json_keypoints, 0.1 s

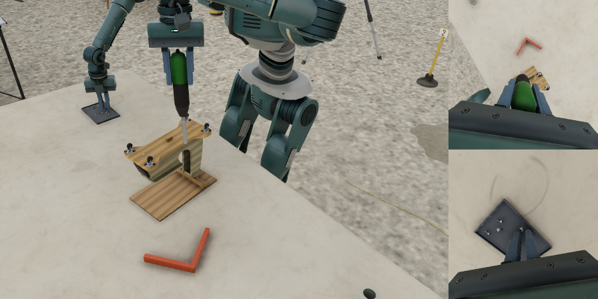R 458 -421 25, -1 0 -100, -88 48 1, 11. L 510 264 424, 7 12 -99, 82 -58 -1, 34. Base. Camera 899 927 800, -49 -64 -60, -79 61 0
{"right": {"points": [459.0, -421.1, 145.0, 471.7, -428.1, 24.9, 444.7, -413.5, 25.1]}, "left": {"points": [501.2, 249.7, 542.8, 532.0, 248.6, 423.8, 488.3, 279.5, 424.3]}, "base": [0.0, 0.0, 0.000]}

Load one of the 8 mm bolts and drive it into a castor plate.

{"right": {"points": [458.4, -421.8, 140.0, 471.1, -428.9, 19.9, 444.1, -414.3, 20.1]}, "left": {"points": [500.7, 249.5, 544.4, 517.8, 258.1, 425.5, 501.5, 269.7, 425.7]}, "base": [0.0, 0.2, 0.000]}
